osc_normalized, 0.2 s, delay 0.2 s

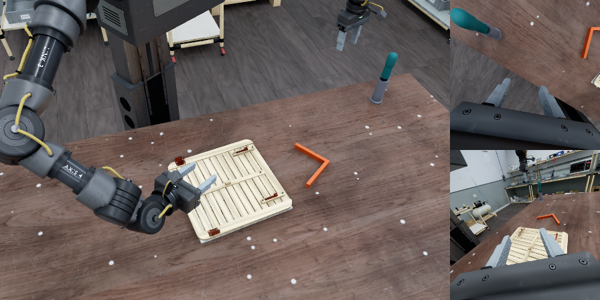R 431 -252 218, -9 97 -23, 100 9 1, 59. L 433 465 269, 1 0 -100, -20 -98 0, 60. Base. Camera 893 -689 1007, -44 51 -74, 75 67 1

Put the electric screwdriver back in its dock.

[0.000, 0.000, 0.000, 0.000, 0.000, 0.000, -0.08, -0.036, -0.045, -0.003, 0.000, 0.000, 0.000, -0.10, 0.000, 0.000, 0.000]
